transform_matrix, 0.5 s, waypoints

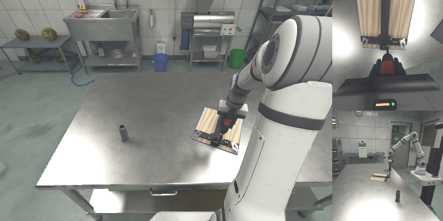R 499 -121 180, 0 0 -100, -27 -96 0, 36. Base. Head 0 43. Camera 6 151 731, 73 1 -69, 1 -100 0
matrix: 0.963 -0.270 -0.005 0.499 -0.270 -0.963 0.001 -0.121 -0.005 0.000 -1.000 0.180; gripper: 0.036
base: 0.000 0.000 0.000
head: 0.008 0.756

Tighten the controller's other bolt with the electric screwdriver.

matrix: 0.963 -0.269 -0.004 0.500 -0.269 -0.963 0.003 -0.121 -0.005 -0.002 -1.000 0.176; gripper: 0.000
